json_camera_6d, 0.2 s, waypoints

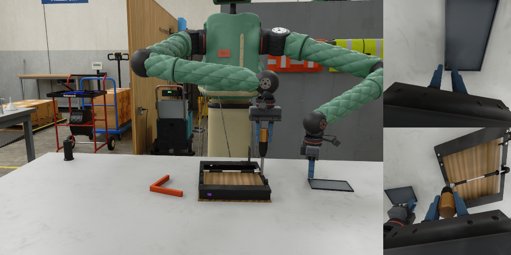R 266 43 1147, 1 97 24, -99 -2 10, 31. L 479 185 1242, 1 98 20, -39 19 -90, 22. Camera 475, 0 -98 -21
{"right": {"position": [0.266, 0.043, 1.147], "rotation": [-0.104, 0.237, -0.966, -0.995, -0.019, 0.102], "gripper": 0.031}, "left": {"position": [0.479, 0.185, 1.242], "rotation": [0.923, 0.069, -0.379, -0.385, 0.190, -0.903], "gripper": 0.022}}

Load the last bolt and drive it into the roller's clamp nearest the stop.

{"right": {"position": [0.266, 0.047, 1.147], "rotation": [-0.108, 0.234, -0.966, -0.994, -0.022, 0.105], "gripper": 0.021}, "left": {"position": [0.478, 0.185, 1.242], "rotation": [0.923, 0.070, -0.379, -0.385, 0.191, -0.903], "gripper": 0.022}}
